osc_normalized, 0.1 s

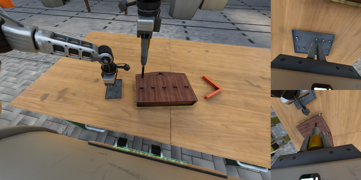R 464 45 1014, 0 0 -100, 100 0 0, 34. L 411 201 796, 0 0 -100, -99 -15 0, 8. Base. Head 11 55. Camera 111 14 1225, 57 11 -82, 20 -98 0

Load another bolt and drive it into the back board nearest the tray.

[0.000, 0.000, 0.000, 0.000, 0.000, 0.000, 0.55, 0.000, 0.000, 0.000, 0.000, 0.000, 0.000, 0.84, 0.000, 0.000, 0.000, 0.000, 0.000]
